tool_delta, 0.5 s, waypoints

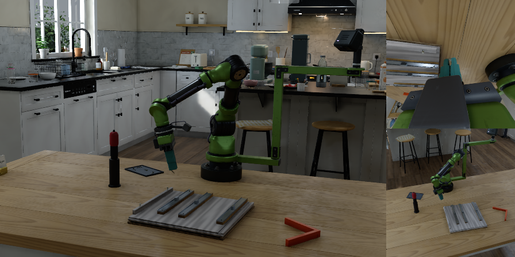R -67 467 1785, 24 97 -3, 6 2 100, 6. Camera 1327, 0 18 98, 100 -2 0

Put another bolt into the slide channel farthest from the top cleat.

R473439505490516441494
